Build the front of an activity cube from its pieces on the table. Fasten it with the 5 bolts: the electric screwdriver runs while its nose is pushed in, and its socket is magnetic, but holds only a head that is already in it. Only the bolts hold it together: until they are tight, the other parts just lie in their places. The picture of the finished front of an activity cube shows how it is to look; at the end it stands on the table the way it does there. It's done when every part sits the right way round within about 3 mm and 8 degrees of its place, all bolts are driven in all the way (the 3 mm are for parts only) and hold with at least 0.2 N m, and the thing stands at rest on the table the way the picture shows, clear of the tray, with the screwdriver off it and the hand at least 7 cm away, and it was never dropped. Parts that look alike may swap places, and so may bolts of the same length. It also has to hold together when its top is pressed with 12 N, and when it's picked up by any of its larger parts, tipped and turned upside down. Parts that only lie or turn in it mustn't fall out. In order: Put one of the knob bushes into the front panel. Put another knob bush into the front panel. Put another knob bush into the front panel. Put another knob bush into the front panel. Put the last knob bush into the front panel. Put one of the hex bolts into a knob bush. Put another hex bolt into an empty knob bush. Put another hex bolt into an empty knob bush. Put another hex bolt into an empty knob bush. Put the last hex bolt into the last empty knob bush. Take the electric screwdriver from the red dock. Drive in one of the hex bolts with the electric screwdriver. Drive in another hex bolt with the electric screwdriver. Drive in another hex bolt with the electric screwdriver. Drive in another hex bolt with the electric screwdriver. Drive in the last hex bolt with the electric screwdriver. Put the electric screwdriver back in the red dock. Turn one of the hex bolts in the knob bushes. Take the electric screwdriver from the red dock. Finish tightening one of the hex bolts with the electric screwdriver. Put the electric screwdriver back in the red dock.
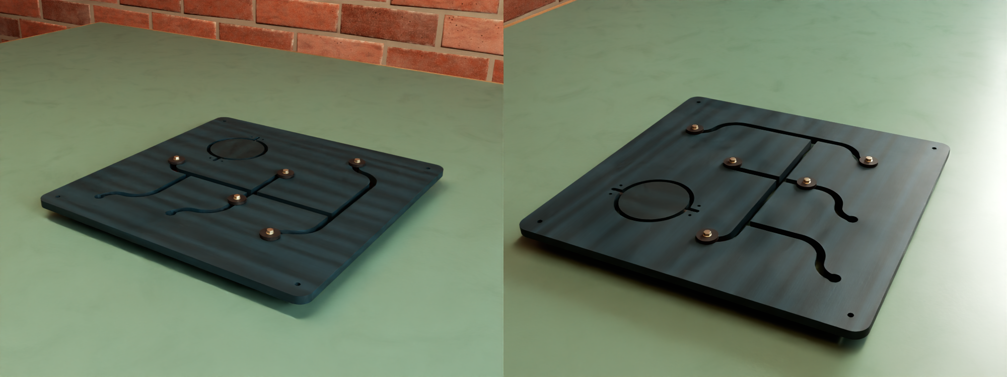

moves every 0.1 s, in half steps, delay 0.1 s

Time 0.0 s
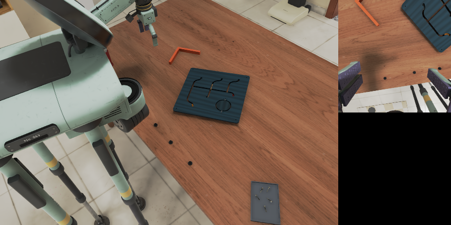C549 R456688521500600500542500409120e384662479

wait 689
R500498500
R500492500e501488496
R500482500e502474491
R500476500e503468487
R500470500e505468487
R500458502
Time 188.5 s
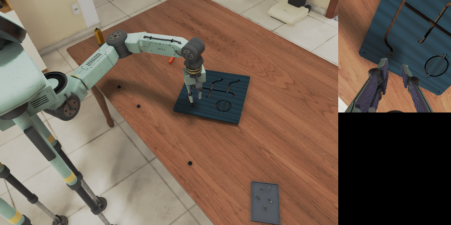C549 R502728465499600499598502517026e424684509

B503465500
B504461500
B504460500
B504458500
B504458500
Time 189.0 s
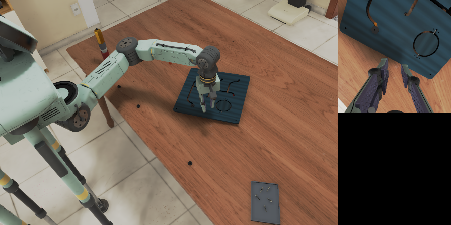C549 R515728450498600499598502517026e436684495

B504459500
B504462499
B504465499
B503469500
B502474500
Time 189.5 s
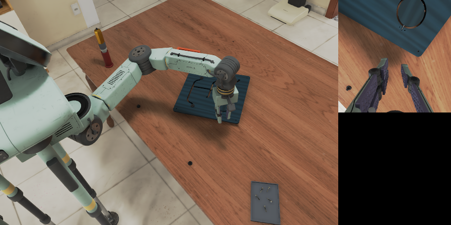C549 R529728434498600499599502517026e451684479

B502479500
B502485500
B501492500
hold
R498498502500500500500
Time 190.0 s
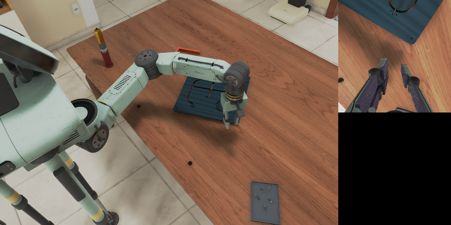C549 R535728427498600499599502517026e457684471

hold
hold
hold
hold
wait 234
R495498497500500500503
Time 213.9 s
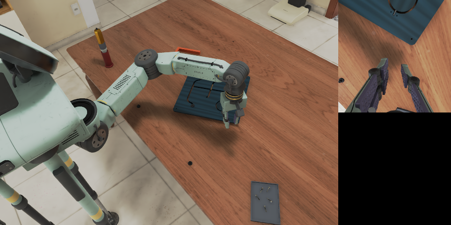C549 R534728428498600499599502517026e457684471

R480496484504502501500e492474502
R462492470506502501500e486456503
R442490454510504500495
R430490446513504501500e488470501
R425490441513504503500e490446492
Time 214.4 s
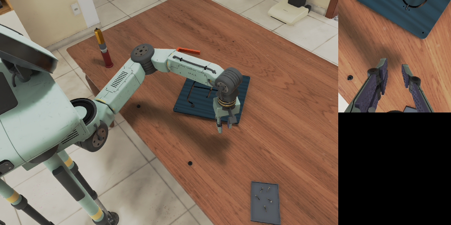C549 R525727420499600505599501515026e455678472

R429490440513504503500e494434485
R427490439513504503500
R424492437513504501500
R427494441513504501500e513468476
R430502444513504501500
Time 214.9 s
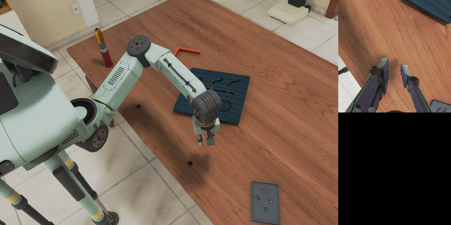C549 R505724404498598518599500511025e454665468

R439524450511504502500
R450546460509504502500
R467564473
R487564487
R495558497500500502500e514522497
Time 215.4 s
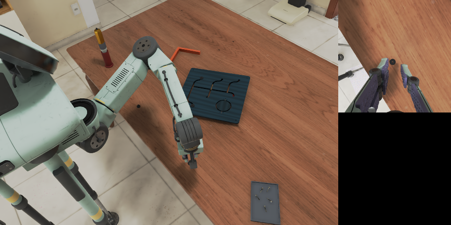C549 R492735394498597526600500509025e461663462

R498544498
R498522500
R500506500
hold
hold
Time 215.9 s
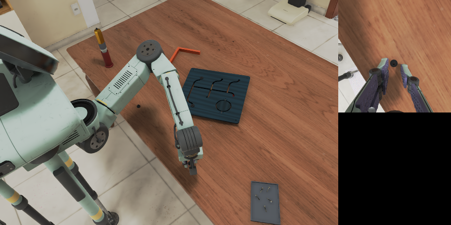C549 R492742394498596526600500508025e463667461

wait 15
R500502500500500500490
R498510498
R495522497
R496526499
R498522500
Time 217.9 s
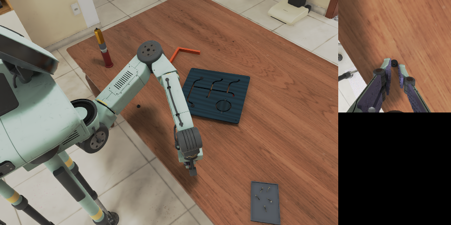C549 R491744394498596526600500508015e464668461

R500512500
R500504498500500500485
hold
hold
hold
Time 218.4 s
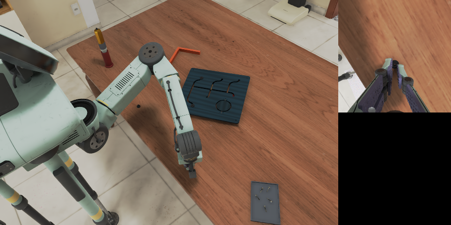C549 R491747394498596527600500508008e465669461

hold
hold
hold
hold
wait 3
Re499510504
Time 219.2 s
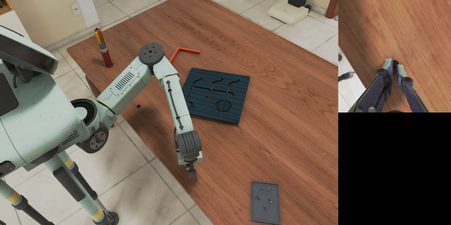C549 R491747394498596527600500508008e465669461

hold
hold
hold
hold
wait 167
R500494500
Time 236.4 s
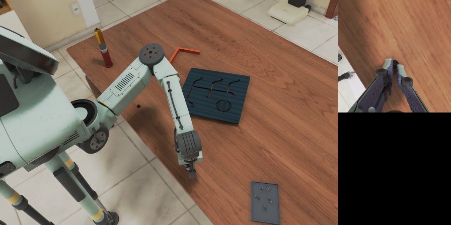C549 R491747393498596526600500508008e465671461

R500486502496500501500
R503478505489498505500
R506476509476496510500
R509482514460494515500
R512488518449494520500
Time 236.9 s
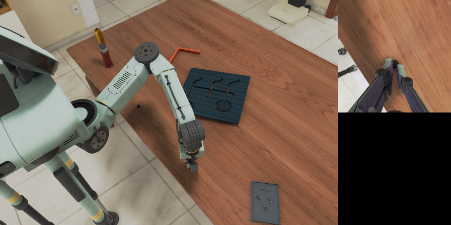C549 R492743395493599514599506510008e460672466

R515494519443494521500
R517496519441494522500
R514498517441494522500
R514500517441492522500
R512502518443492521500
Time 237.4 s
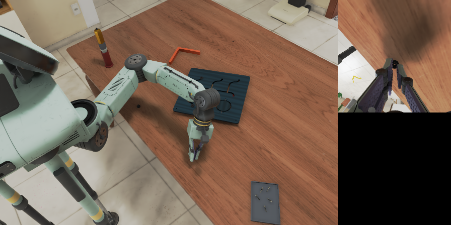C549 R496741400474589462595530506008e444695480

R513504520441494522500e469586501
R512504518441494522500
R512506516447494520500
R509514510458496516500
R505522505472498511500
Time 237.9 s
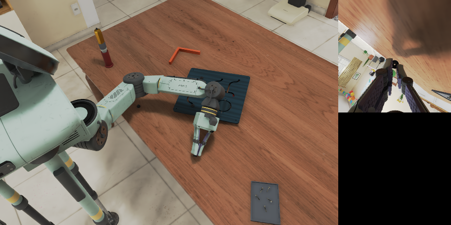C549 R499742404464552422588547491008e436718480

R502516502
R500506500496500501500
hold
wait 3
R500502500
R500506500
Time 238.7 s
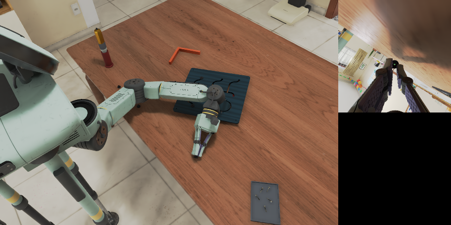C549 R499745405463543418586549487008e435726477

R500508500
R500506500
R500504500
R500504500
R500504500
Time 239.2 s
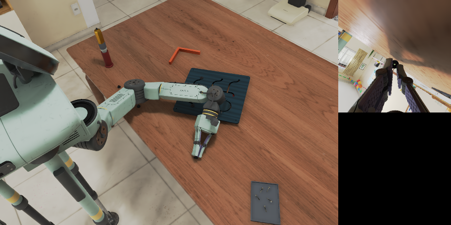C549 R499746405463543418586549487008e435726477

R500506500
R500506500
R498504500
R500500500
hold
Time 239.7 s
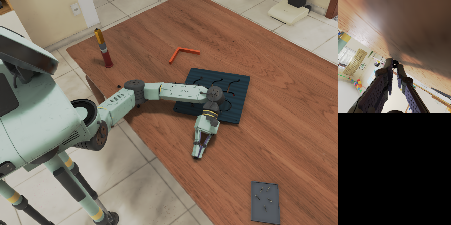C549 R499747405463543417586549487008e435727477

hold
hold
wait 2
R501502504
R502504508
R503506514500500500515
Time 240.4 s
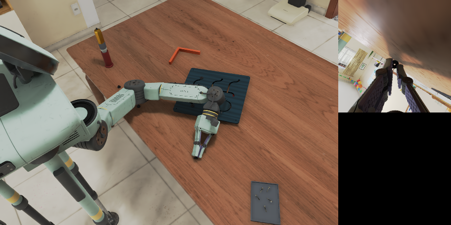C549 R500747405463543418586549487008e435727477

R506504519502500500508
R507502521
R508502525
R506498525500500500508
R505494523
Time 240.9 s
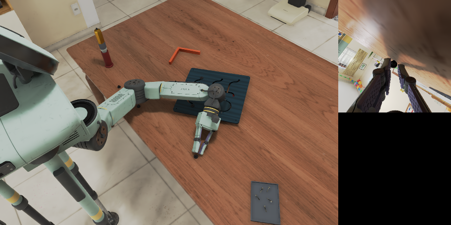C549 R501747410463543418586549487015e435726477

R504492518
R505492513
R503492505
hold
hold
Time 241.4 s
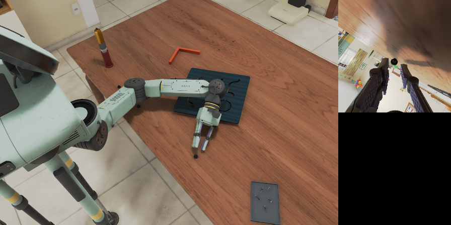C549 R502745413463543418586549487024e435725478

R500500500
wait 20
R500496500506500499500
R499486496515502494500
R496478493527506486500
R493478487542510478500
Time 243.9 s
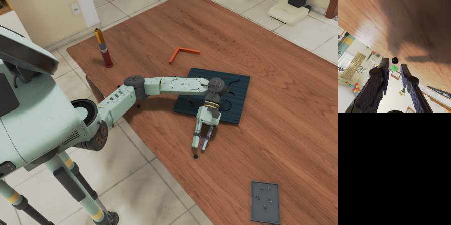C549 R502743413464550422588547489024e436722478

R493484485553512473500
R492486483557516473500e523404509
R492486483560518476500
R492488483561520478500
R494488481561522478500
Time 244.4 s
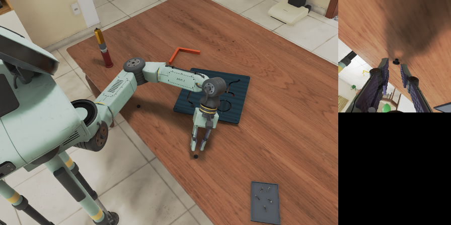C549 R500739409472588462596529496024e441700481

R496490481560524482500
R496490481562526486500e571392443
R496494482561526488500e571378424
R496496482562526492500
R496498484562526494500
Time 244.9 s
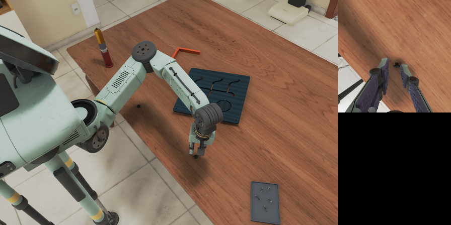C549 R498737404484596522597520486024e457672468

R498500484561526496500
R498500484563526498500e576464382
R498504484561524498500
R498514484559522499500e562482367
R499526486549518499500e550496378
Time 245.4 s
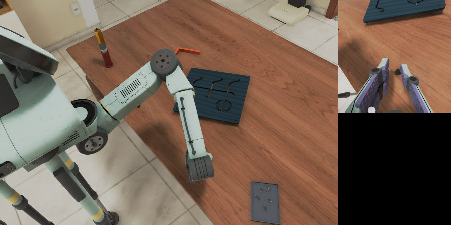C549 R498738400497568573593528477024e478660439

R500536490533512499500e537514412
R499538494516506498500e525518447
R500522498506502499500
hold
R500502500
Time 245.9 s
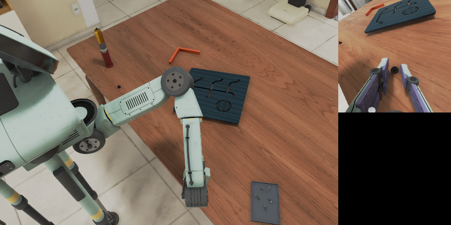C549 R498745398504550587592532477024e487662418

hold
hold
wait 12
R500500502
R500504508500500502500
R499508515
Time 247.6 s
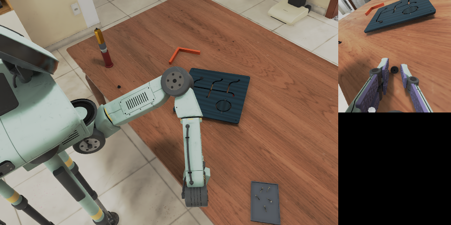C549 R498745398504551586592532477024e487662418

R499512515
R500510510
R501506504
R500502502500500500477
hold
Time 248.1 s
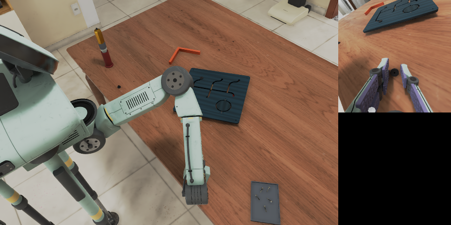C549 R498747401504550586592533477023e487663420

hold
hold
hold
hold
hold
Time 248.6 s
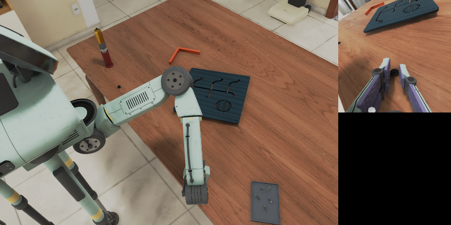C549 R498747401503550586591533477017e487663420

hold
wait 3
Re502526520
R502502500
hold
hold
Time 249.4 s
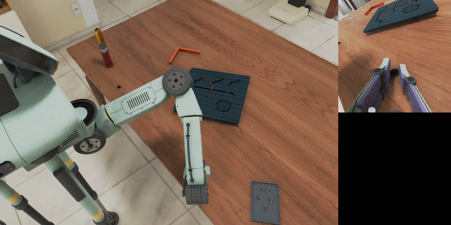C549 R498747401503550586591533477017e487666423

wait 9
R500500500
R500494500e495482495
R500482502e490464490
R500470502e486454491
R507460511496500501500
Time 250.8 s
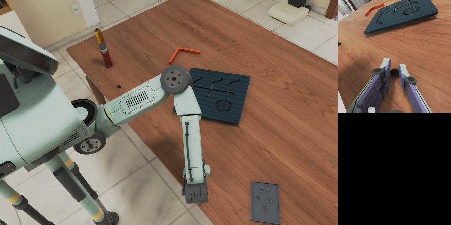C549 R498744401504550586592533477017e486663422

R517448529488500501500e463456552
R530446551480500501500
R541462571474500502500
R550478585472500502500e429490611
R553492590469500501500e430520616
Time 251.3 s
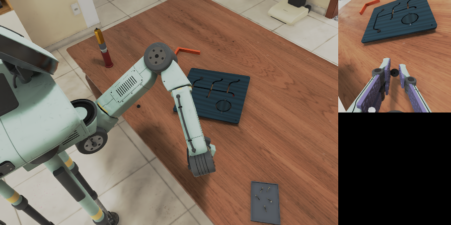C549 R505733413503564577591530472017e475651436

R553500588467500501500e433538612
R553500586467500501500
R553500586467500501500
R553500586467500499500
R552500585467500499500e450526548
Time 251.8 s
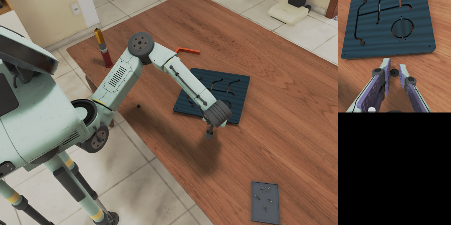C549 R519732437501584554591522464017e457658463

R550500585467500501500
R550500585467502501500
R553502586467500499500e483540526
R553502588469500499500
R553502586469500499500
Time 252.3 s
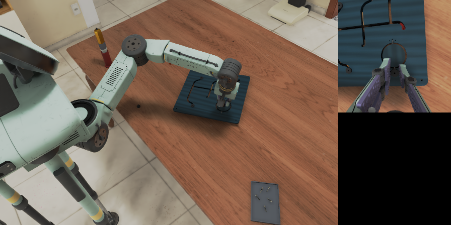C549 R533732460500597525591511460017e448667473

R550510585469500501500
R551518579471500500500e540542487
R543528562478500501500
R527534537485500499500
R514532517494500499500
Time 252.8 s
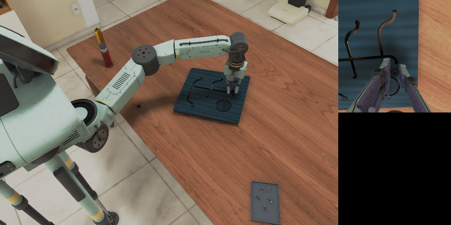C549 R545736480498600500591501458017e455679472

R507518505
hold
hold
hold
hold
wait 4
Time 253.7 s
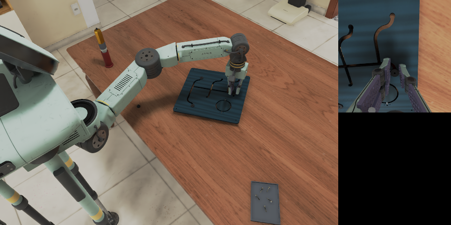C549 R546740481499600498591500458017e458682471

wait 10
R500504500501500504500
R500506498501500506500
R500508498501500506500
R500506500501500504500
R500504500
R500504500
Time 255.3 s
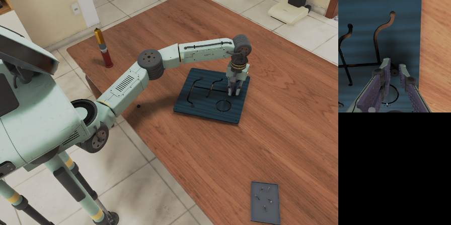C549 R546741481495600499591504458017e460683469

R500504500
R500504500
R500504500
R500504500
R500504500
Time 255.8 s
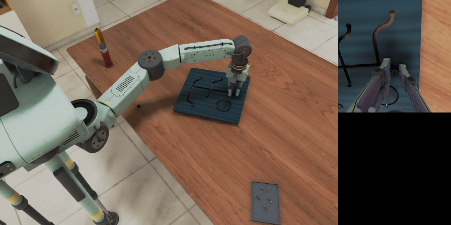C549 R546742481495600499591504458017e460683469

R500504500
R500504500
R500504500
hold
hold
hold
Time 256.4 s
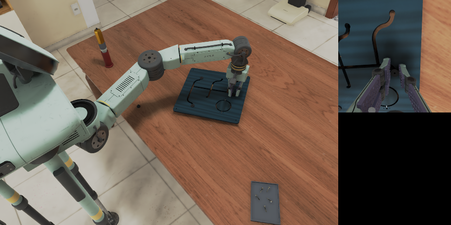C549 R546743481495600499591504458017e460684469

hold
Re511598495
hold
R497504503498498502500
hold
hold
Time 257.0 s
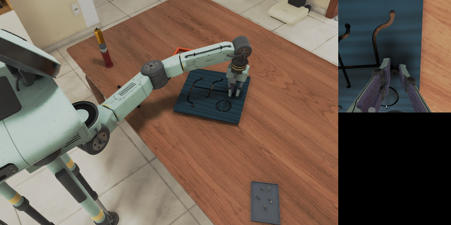C549 R546743481495600498591504458017e461696469

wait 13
R498502500500500500514
R498502500500500500509
hold
R502504500
hold
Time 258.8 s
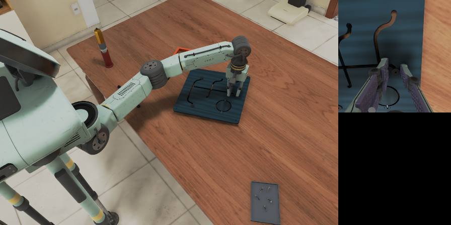C549 R546743481495600499591504458026e461696469

hold
hold
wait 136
R500500500
R500488500
R500470500e502468498
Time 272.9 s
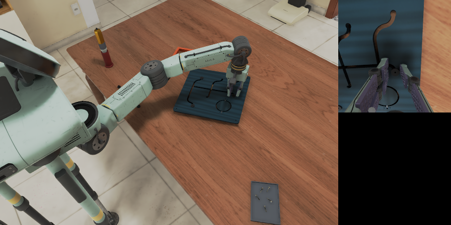C549 R546743481495600499591504458026e461696469

R500454500e502448498
R500448500e502446500
R500454500e502452502
R500472500
R500488500
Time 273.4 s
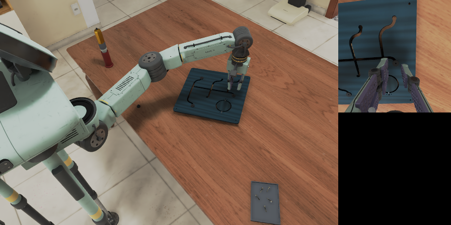C549 R546731481495600499591504458026e461684468

hold
hold
hold
hold
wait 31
R492500500500504500503
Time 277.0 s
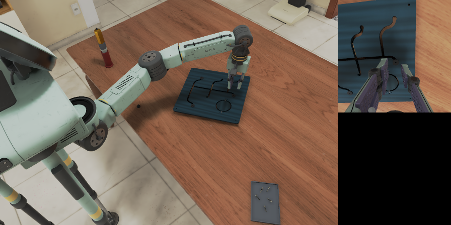C549 R546730481495600499591504458026e461684468

R471498498502510500503
R444496498504516499497
R421496495505522497500
R408496494505526495500e396496557
R400494494503528495500e388478550
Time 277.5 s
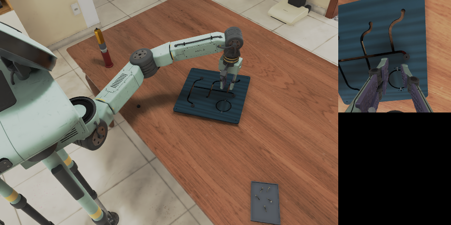C549 R536730480496600502585504448025e449686477

R394494495503530497500
R396496495503532497500e388496532
R401498496503530497500
R397494499503530495500
R395490499501530496500e383508510
